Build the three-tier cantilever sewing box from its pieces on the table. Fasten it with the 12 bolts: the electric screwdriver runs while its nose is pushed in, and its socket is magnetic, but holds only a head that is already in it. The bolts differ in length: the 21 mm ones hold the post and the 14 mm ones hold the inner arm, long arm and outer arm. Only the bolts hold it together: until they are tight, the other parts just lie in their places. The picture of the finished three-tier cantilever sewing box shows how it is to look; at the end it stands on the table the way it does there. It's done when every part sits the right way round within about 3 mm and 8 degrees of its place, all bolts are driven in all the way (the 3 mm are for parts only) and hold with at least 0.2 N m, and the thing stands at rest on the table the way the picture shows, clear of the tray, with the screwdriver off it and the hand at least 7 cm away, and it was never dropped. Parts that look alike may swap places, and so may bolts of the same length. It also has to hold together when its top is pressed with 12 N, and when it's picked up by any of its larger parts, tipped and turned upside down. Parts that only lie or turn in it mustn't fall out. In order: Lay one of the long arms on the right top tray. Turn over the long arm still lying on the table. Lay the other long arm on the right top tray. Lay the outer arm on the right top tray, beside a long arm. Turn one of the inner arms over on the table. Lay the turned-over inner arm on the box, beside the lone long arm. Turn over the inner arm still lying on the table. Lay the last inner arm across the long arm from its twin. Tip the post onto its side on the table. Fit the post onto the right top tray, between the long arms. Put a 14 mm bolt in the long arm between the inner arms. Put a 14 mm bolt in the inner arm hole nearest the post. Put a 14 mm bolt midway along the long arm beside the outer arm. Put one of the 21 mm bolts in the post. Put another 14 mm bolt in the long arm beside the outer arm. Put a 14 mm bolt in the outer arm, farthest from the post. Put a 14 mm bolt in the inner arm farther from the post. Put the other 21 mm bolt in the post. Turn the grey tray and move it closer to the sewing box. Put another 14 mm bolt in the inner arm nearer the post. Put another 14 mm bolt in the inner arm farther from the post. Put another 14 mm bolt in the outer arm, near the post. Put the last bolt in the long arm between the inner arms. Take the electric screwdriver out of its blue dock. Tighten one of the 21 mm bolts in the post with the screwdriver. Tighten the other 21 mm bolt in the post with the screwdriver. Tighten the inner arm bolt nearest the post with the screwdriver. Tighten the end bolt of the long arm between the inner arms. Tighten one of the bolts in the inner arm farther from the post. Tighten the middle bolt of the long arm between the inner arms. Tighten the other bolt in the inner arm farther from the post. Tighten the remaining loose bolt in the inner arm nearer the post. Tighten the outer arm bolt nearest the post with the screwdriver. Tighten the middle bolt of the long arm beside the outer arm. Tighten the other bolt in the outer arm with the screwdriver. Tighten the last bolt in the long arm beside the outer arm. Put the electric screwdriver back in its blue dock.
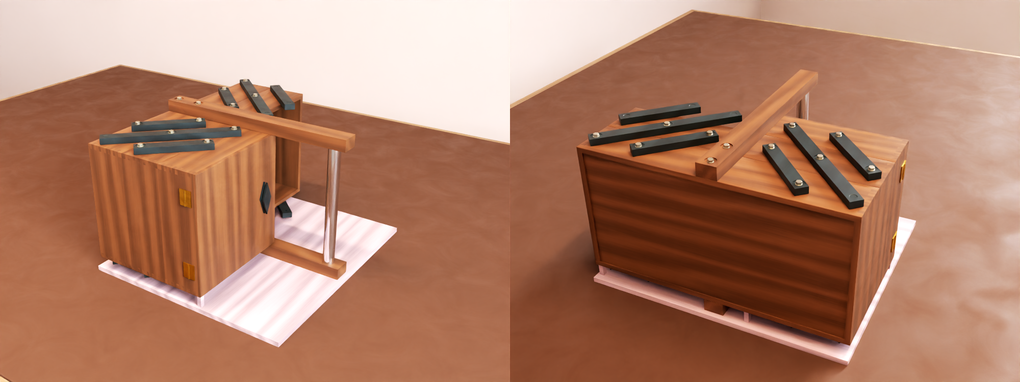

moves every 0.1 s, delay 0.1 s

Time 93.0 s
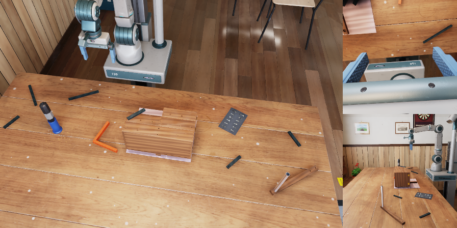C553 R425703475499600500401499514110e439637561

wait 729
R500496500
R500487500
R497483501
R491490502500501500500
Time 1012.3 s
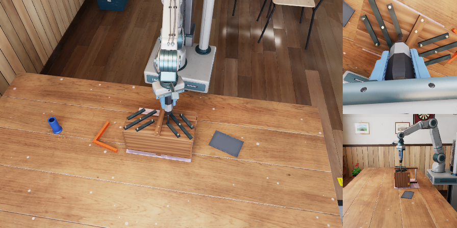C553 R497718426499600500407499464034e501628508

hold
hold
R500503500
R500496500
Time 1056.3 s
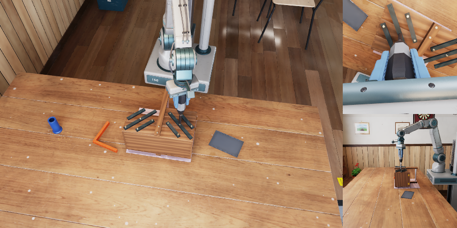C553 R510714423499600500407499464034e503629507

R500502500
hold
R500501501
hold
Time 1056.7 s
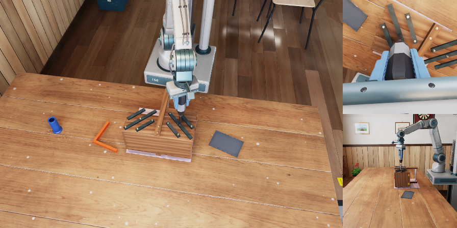C553 R510715423499600500407499464034e503629507

R500500501
R500500500
hold
R500501500
hold
R500502500
R500503500
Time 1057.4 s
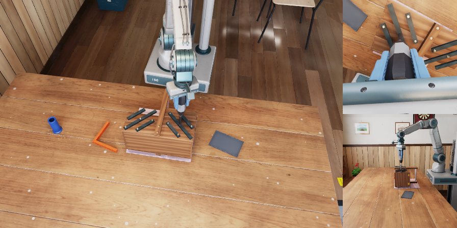C553 R510715424499600500407499464034e503629507

R500503500
R500503500
R500504500
hold
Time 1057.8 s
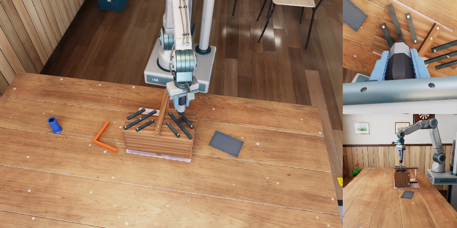C553 R510716424499600500407499464034e503629507

hold
R500503500
hold
R500504500
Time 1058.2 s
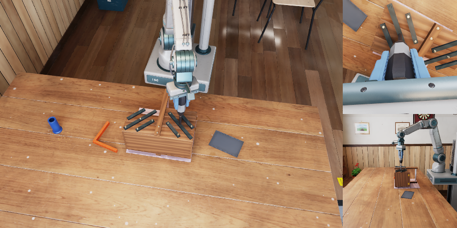C553 R510716424499600500407499464034e503629507

hold
hold
hold
hold
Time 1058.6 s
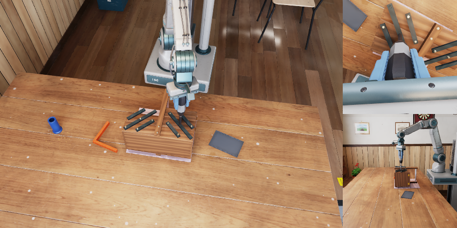C553 R510716424499600500407499464034e503629507

hold
hold
hold
hold
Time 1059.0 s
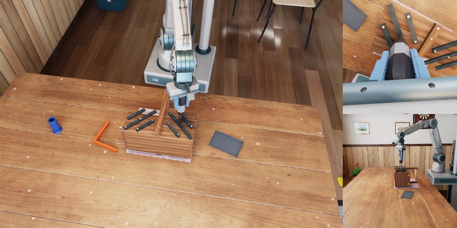C553 R510716424499600500407499464034e503629507

R500503500
hold
hold
R500504500
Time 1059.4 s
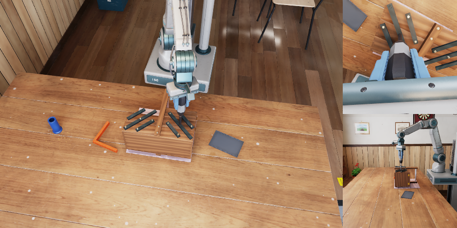C553 R510717424499600500407499464034e503629507

hold
hold
hold
hold
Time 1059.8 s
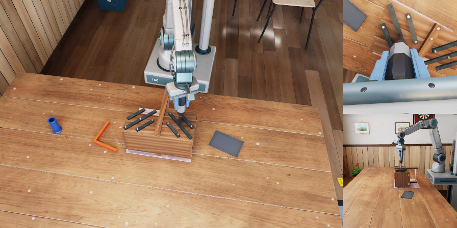C553 R510717424499600500407499464034e503629506

hold
hold
hold
hold
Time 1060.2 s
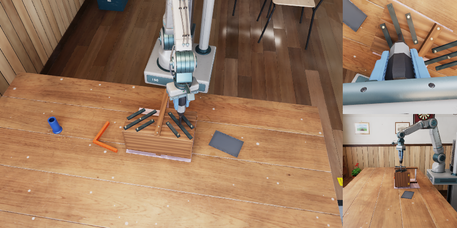C553 R510717424499600500407499464034e503629506

hold
R500504500
hold
hold
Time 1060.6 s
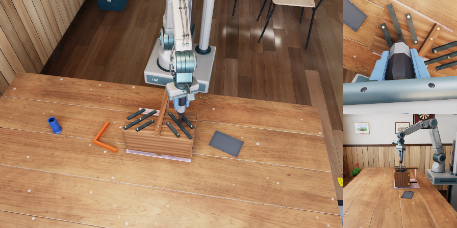C553 R510717424499600500407499464034e503629506

hold
hold
hold
hold
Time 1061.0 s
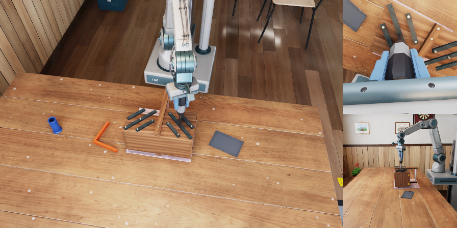C553 R510717424499600500407499464034e503629506

hold
R500504500
hold
hold
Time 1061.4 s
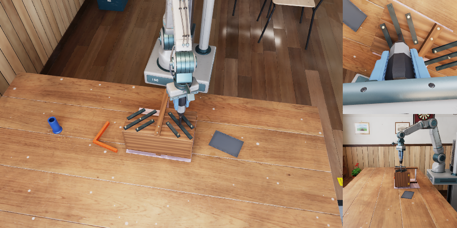C553 R510717424499600500407499464034e503629506

hold
hold
hold
hold
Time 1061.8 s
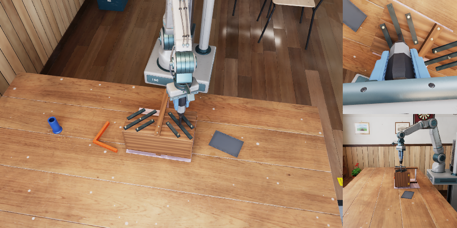C553 R510717424499600500407499464034e503629506

hold
R500504500
hold
hold
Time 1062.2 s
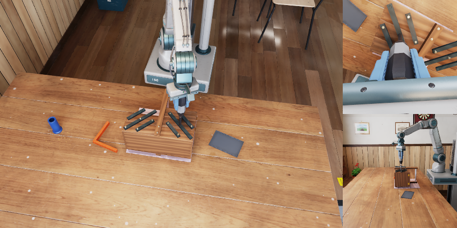C553 R510717424499600500407499464034e503629506

hold
hold
R500504500
hold
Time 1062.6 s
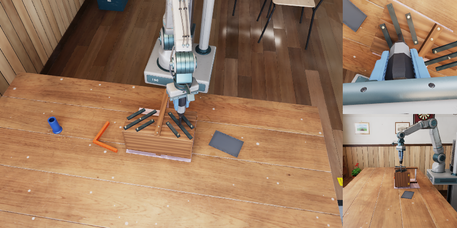C553 R510718424499600500407499464034e503629506

hold
R500504500
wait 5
R500501500
R500494500
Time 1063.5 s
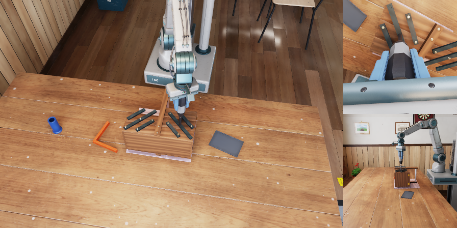C553 R510718424499600500407499464034e503629506

R503488500
R512485498
R521484497
R527491496
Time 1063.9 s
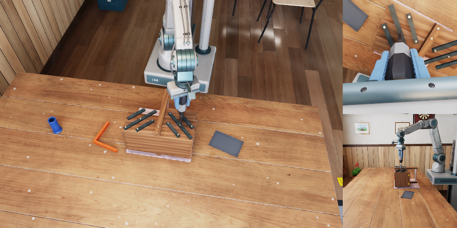C553 R512714423499600500406499465034e504629507

R526498495
R520502497
R512503498
R506501500
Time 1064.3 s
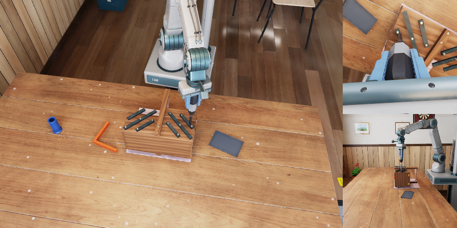C553 R522713422499600500407499464034e506629505

R502499500
hold
hold
hold
